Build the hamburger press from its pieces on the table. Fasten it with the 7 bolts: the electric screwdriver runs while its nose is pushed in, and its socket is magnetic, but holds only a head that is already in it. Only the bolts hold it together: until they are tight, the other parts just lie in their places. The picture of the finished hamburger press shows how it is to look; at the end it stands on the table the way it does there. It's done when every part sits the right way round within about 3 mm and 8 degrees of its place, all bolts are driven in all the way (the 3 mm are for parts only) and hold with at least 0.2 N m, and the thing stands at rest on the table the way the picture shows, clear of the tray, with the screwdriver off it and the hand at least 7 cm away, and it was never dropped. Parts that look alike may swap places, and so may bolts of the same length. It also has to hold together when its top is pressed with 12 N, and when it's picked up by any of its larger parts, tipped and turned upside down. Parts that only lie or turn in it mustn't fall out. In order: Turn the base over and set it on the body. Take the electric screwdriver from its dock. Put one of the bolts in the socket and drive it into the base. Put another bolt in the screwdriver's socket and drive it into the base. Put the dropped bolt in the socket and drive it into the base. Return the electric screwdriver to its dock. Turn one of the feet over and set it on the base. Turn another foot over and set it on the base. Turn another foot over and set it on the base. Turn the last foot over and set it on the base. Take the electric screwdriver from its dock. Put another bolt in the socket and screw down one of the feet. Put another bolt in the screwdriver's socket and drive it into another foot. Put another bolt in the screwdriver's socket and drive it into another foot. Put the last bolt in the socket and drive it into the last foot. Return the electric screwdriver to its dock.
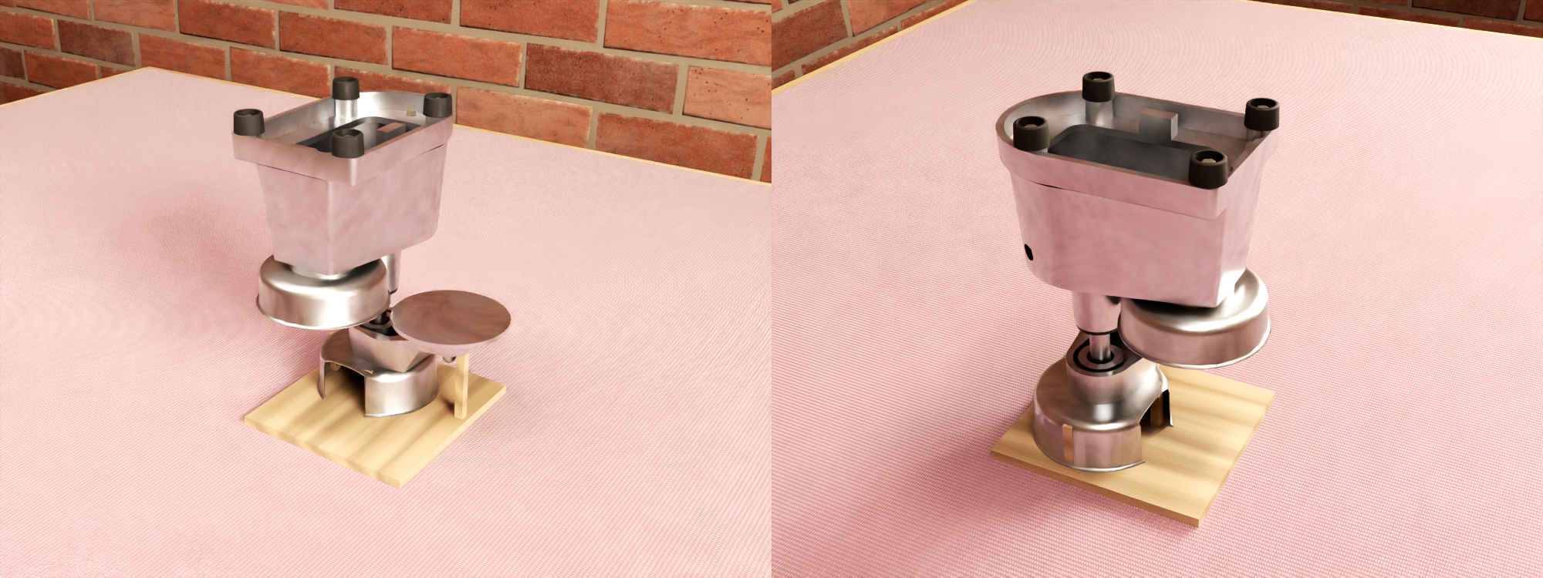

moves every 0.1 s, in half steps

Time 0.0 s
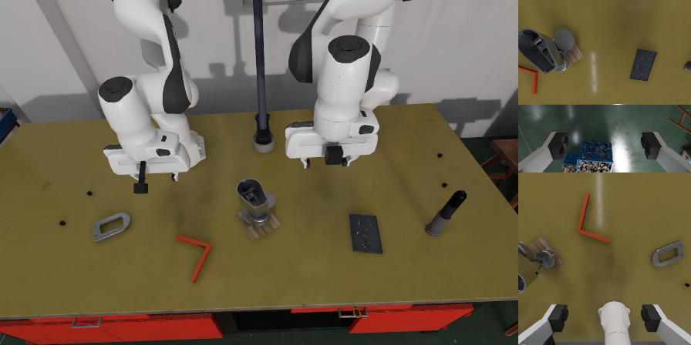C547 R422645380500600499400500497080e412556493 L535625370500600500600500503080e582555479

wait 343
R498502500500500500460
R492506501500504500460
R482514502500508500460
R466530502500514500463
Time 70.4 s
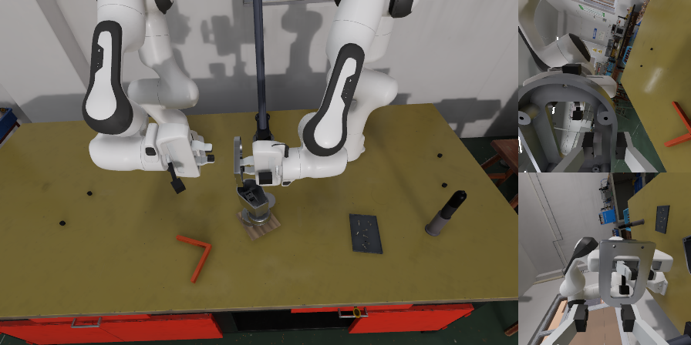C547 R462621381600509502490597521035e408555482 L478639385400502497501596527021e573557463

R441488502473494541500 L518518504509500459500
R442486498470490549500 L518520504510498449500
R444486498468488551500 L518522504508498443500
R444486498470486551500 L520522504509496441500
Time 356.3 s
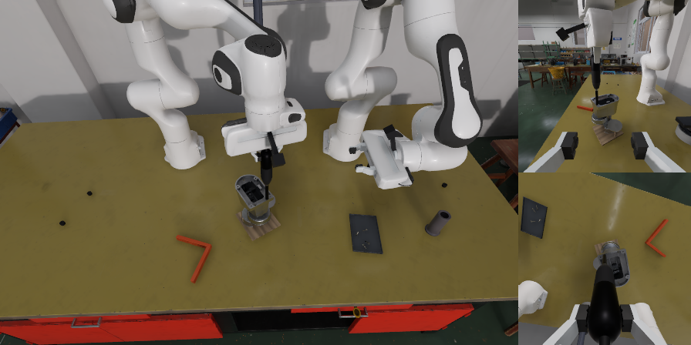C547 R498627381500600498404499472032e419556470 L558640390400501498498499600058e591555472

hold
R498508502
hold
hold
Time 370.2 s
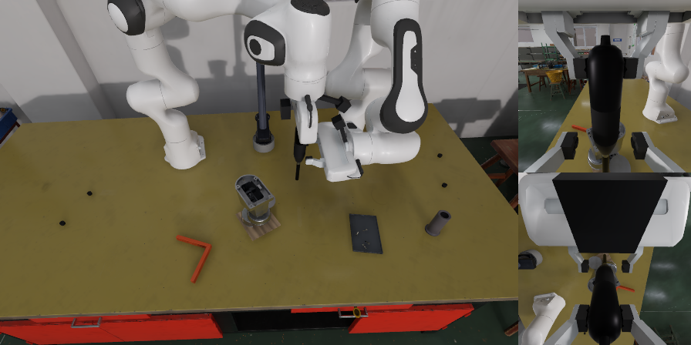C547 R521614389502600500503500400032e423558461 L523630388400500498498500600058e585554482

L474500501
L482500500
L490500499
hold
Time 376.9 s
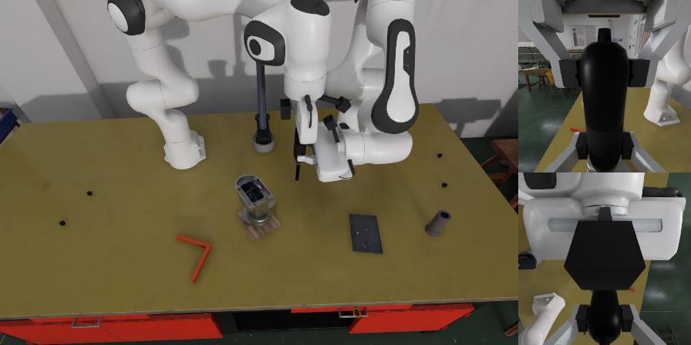C547 R521614389502600500503500400032e423558461 L518630388400500498498500600032e585554482

hold
hold
hold
hold
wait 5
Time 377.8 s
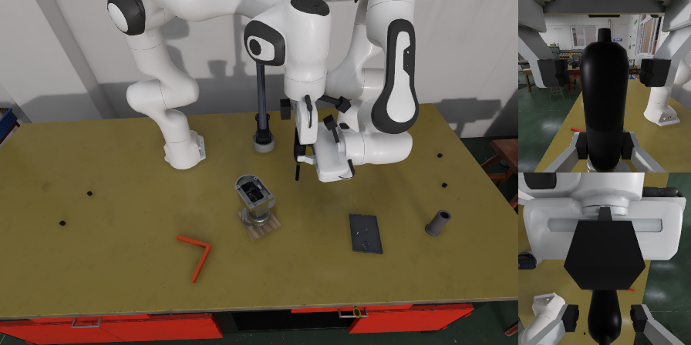C547 R521614389502600500503500400056e423558461 L518630388400500498498500600032e585554482

R500496500
R500490500 L502500500
R500478500 L506500501
R500464500 L514500500
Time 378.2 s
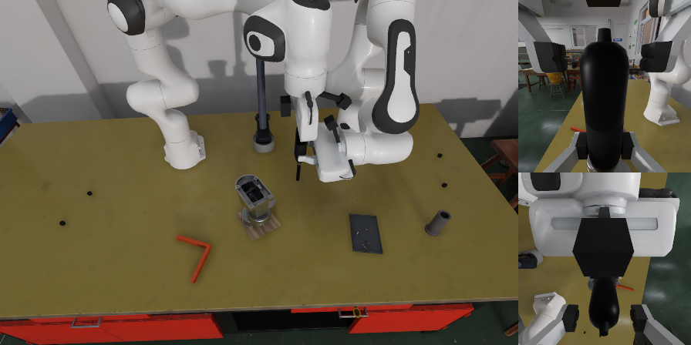C547 R521611389502600500503499400056e423558461 L519630389400500498498500600032e585554482

R494458501502504500500 L526500501500502500500
R482460500502512500500 L542502501500506500500
R460474500500522500474 L560504501500518500500
R438490499500534500500 L577506498500532500500
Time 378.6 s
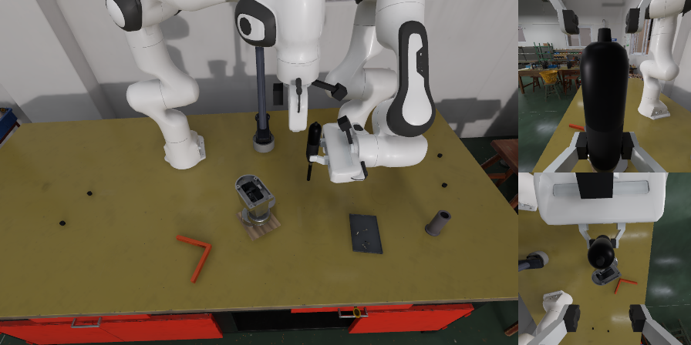C547 R517604389502600500494500400054e422557464 L527630389400500503503501600032e586554479

R417508501500542500500 L589510498500544500500
R405520500502546500500 L599514497500554500500
R400526499502546500500 L603514495502560500500
R398530497502546500500 L609514496502562500500
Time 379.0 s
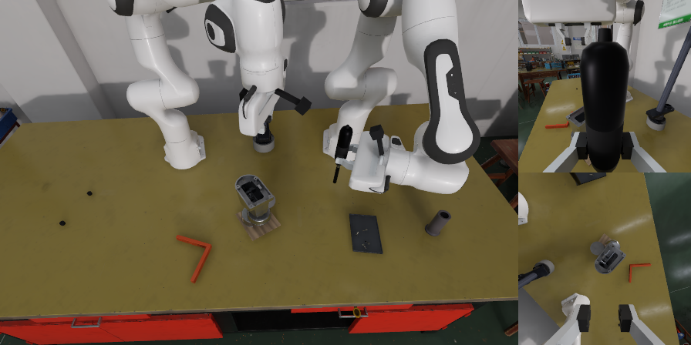C547 R498607389503600500463501407030e417555478 L547633388407501537537501593032e589558459

R400530499502544502500e488504569 L609514498502564500500
R401532501500542502500 L609516500502564500500
R403534501500540502500 L609516498502564500500
R403536501500538500500 L607516496502562500500
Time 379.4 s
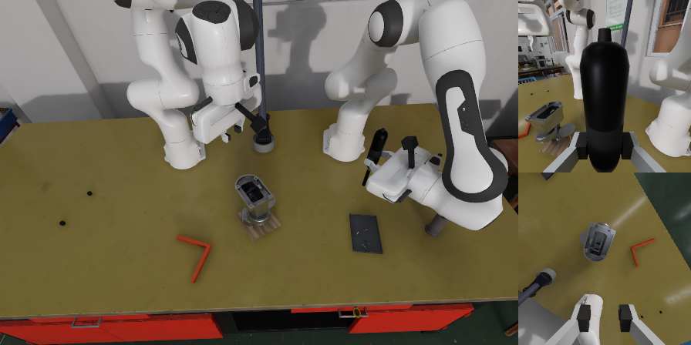C547 R477614389502600499436501423030e414556492 L569636388432502573573500568032e592567438

R403536499502538500500 L609518494502562500500
R403536501500538502500 L609520494502564500500
R403538501500536502500 L612522490502564500500
R405540504500536502500 L610522488502564500500
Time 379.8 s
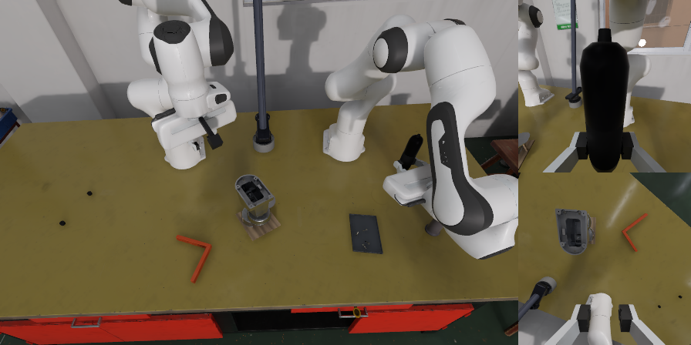C547 R455623389502600499416501446030e413559501 L595640386474502597597501526032e594578424

R403542501502536500500 L608524486502564498500
R403542503502534500500 L606524485502564498500
R403542501500534502500e514510522 L604528483500564498500
R405542504500534502500 L600530485500564498500
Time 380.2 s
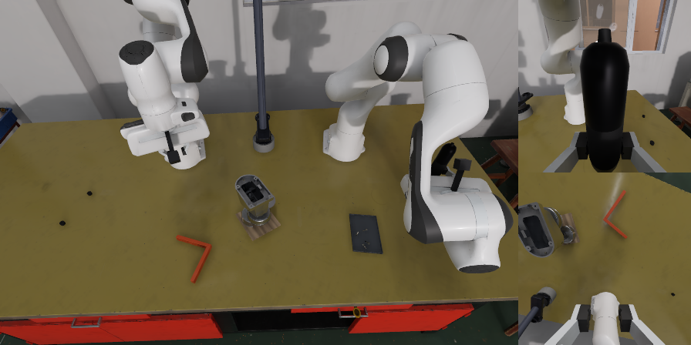C547 R437631389502600499406502466030e415560507 L615645384511501599599500489032e595583419

R405542504500534502500 L594532484500564498500
R405544504500534502500 L588532484500566500500
R405546502500534502500 L580534483500562500500
R407544500500534502500 L568538483498556500500
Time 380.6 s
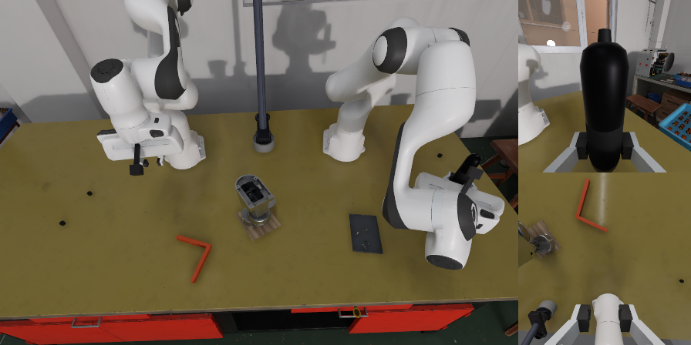C547 R415641390502600499400502494030e417561507 L635653380556500583583500444032e594580422

R407544500500534502500 L554540488498546500500
R407546500500534502500 L537538492498534502500
R407548502500534500500 L521532494500522502500
R407546502500534502500 L508522497
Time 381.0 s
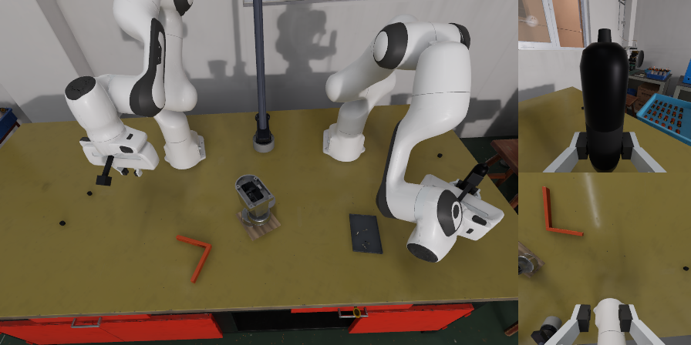C547 R398650390502600499401502516030e418559502 L642660379571501570570500429032e595578424

R407548502500534502500 L500512498
R407548500500532502500
R407550500500532502500 L500500500
R407552500500534502500
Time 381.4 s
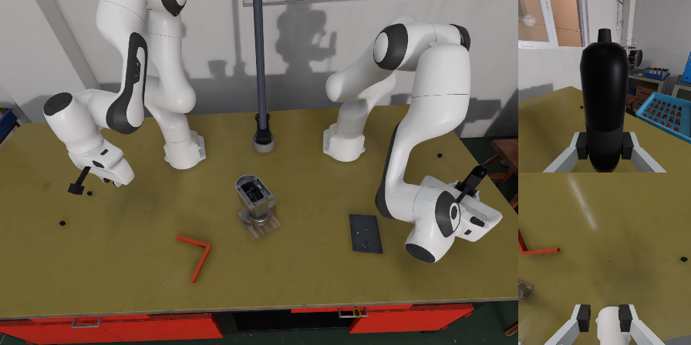C547 R376661391501600499409501542030e416556491 L642662379572501569569500428032e595579424

R408552498500534502500
R410552498500536502500
R410552498500536502500
R407552502500536502500
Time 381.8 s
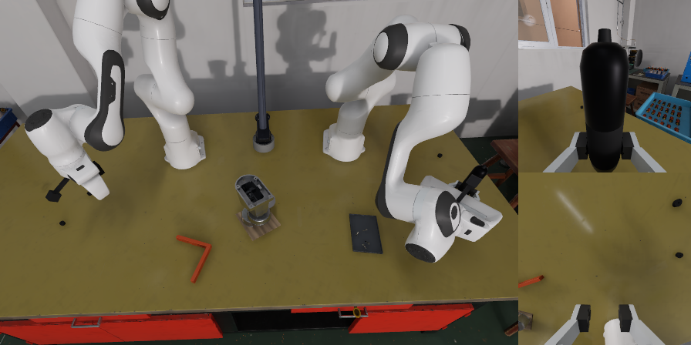C547 R357672391501600500423501564030e408554477 L642662379572501569569500428032e595579424

R407552502500536502500
R411554502500536502500
R411556500500536502500
R412556498500538502500
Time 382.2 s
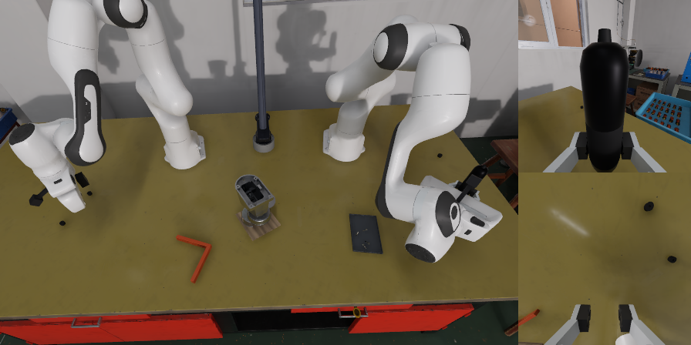C547 R341682392500600500440500580030e395556464 L642662379572501569569500428032e595579424

R410556498500538502500
R409556500498538502500
R407558502498540502500
R411560502500542502500 L500498500
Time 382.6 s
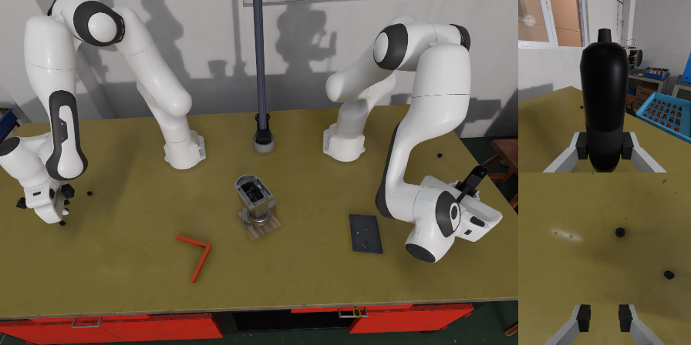C547 R320695392500600500469500595030e381562452 L642662379572501569569500428032e595579424

R417562501500542502500e430544456
R423562502500540502500
R438558499498534502500
R456552499498524502500
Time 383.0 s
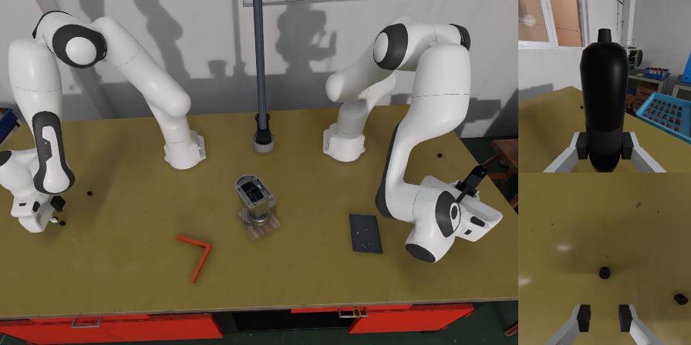C547 R306707393500600500495500600030e368571444 L642661379572501569569500428032e595579424

R474538499500516502500
R490524499
R498512496
hold
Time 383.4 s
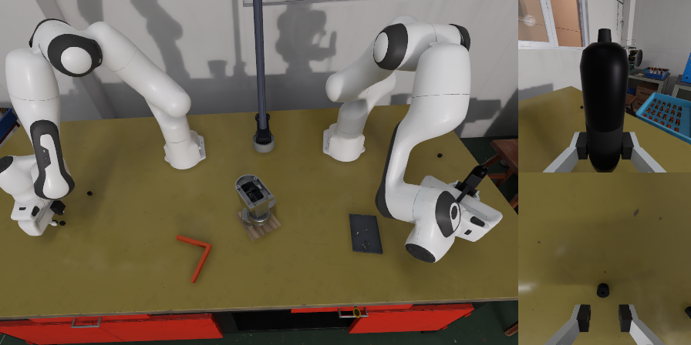C547 R303711393499600500500500600030e365575441 L642661379572501569569500428032e595579424

hold
hold
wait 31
R500504500 L500502500
R500510500 L500506500
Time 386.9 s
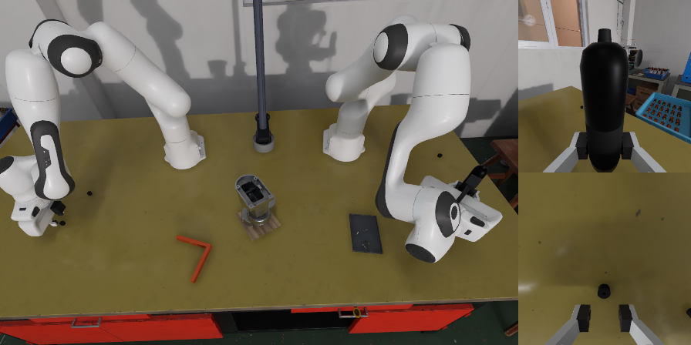C547 R303712393499600500500500600030e365576440 L642662379572501569569500428032e595579424

R500518500 L500516502
R500522500 L500528502
R500522500 L500542500
R500520500 L502552498
